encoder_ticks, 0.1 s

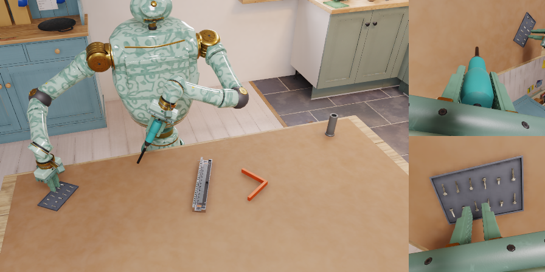R joints -1 62 -4 96 90 -97 -19, 355 -506 44, 1 0 -100, 83 -56 1, 17. L joints 69 14 -66 113 103 -103 101, 373 -74 255, 0 -48 -88, -35 -82 45, 37. Torso joints 343. Base. Camera 1577 -175 1108, -78 20 -60, 26 97 -1
2033,2751,2000,3138,3072,943,1829,17,2837,2212,1291,3335,3223,876,3198,37,343,0,0,2048

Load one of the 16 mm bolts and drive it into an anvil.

2032,2752,2001,3139,3072,943,1830,27,2819,2169,1277,3300,3175,897,3187,27,343,0,0,2048
